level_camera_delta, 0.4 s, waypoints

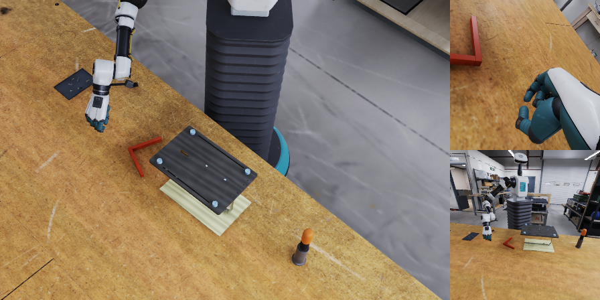R -373 1655 1266, 0 100 -3, -21 -3 -98, 1, tips 18 35 106, 18 59 108, 6 43 74, -10 40 66, -21 39 59. Base. Camera 1703, 4 81 58, 100 -5 0

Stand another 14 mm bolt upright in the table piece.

R500500501500500500501i500500500m500500500r500500500l500500500 B457449452
